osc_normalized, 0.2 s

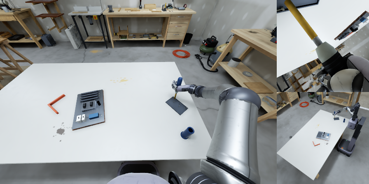R 645 -283 906, 97 21 -13, -24 93 -28, 0, tips 14 54 98, 17 61 105, 4 32 101, -11 49 102. Base. Head 0 50. Camera 129 -2 1411, 65 0 -76, 0 -100 0

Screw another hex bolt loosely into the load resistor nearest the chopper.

[-0.066, 0.046, -0.027, -0.132, 0.024, 0.176, 1.00, 0.000, 0.000, 0.000, 0.000, 0.000, 0.000, 0.000, 0.000, 0.000, 0.000, 0.000, 0.000, 0.000, 0.000, 0.000, 0.000, 0.000]
